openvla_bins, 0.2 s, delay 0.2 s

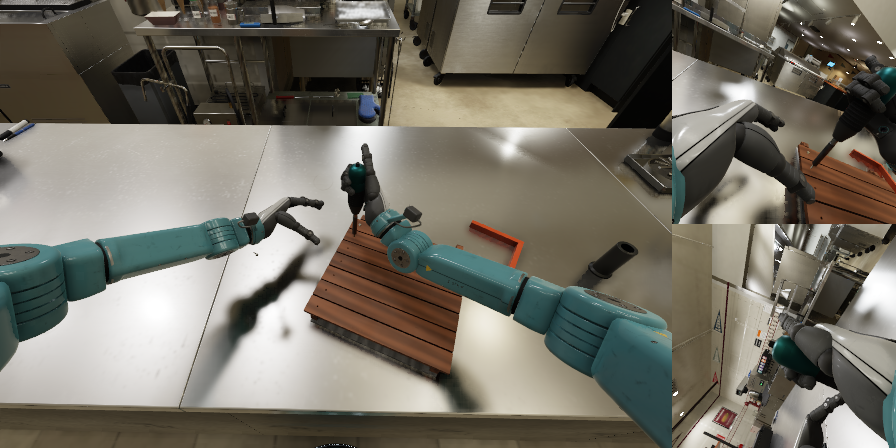R -7 -108 578, -90 -40 -16, 19 -70 69, 0, tips 65 97 78, 20 30 82, 5 25 67. L -45 -8 672, 93 26 27, -1 74 -67, 96, tips 15 12 123, 21 -103 125, 4 -106 125. Base. Head 0 48. Camera 591, 0 -67 -74

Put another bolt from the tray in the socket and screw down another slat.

128 129 129 128 128 128 0 128 128 128 128 128 128 128 128 128 132 124 124 128 137 120 198 128 123 128 128 134 128 128 135 128 128 128 128 128 128
